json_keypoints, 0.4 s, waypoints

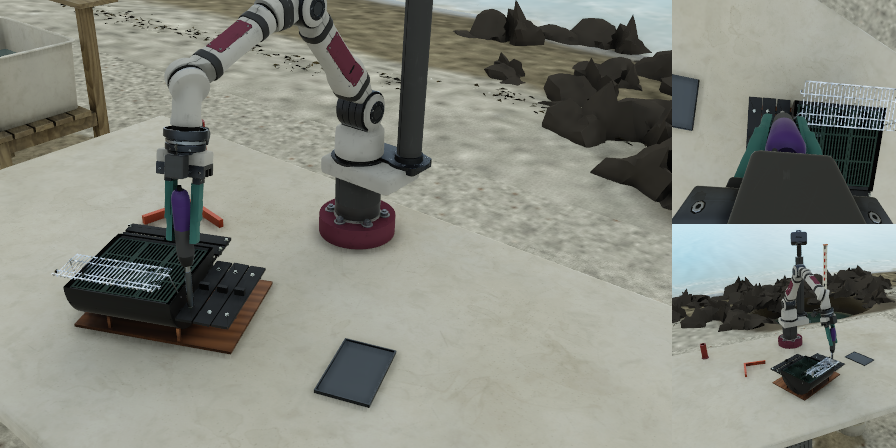R 514 40 227, 24 12 -96, 43 -90 -1, 29. Camera 1178 902 839, -68 -55 -49, -64 77 1
{"arm": {"points": [485.3, 26.1, 342.9, 503.4, 62.4, 227.3, 524.4, 18.0, 227.1]}}

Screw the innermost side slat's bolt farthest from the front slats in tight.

{"arm": {"points": [485.6, 24.4, 343.9, 509.3, 46.9, 227.9, 517.9, 28.7, 227.9]}}
